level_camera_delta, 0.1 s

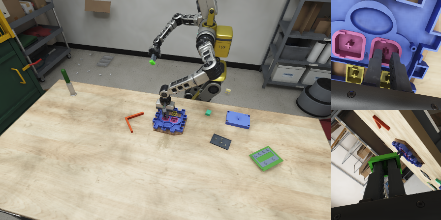R -103 830 1380, -16 30 -94, 54 82 17, 9. L -2 932 874, 1 100 0, -96 1 28, 14. Base. Camera 983, 0 71 71, 100 0 0

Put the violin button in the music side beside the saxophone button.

R500500500500500500491 L500477500500500500500 B500500500
